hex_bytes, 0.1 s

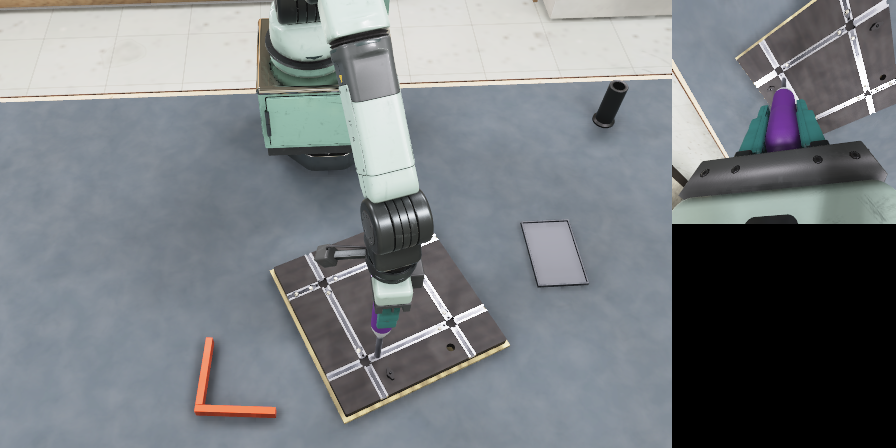R 74 881 479, 0 100 0, -9 0 100, 34. Camera 1071, 0 81 58, 100 0 0

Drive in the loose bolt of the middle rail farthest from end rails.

8017FE80E800800800BD3
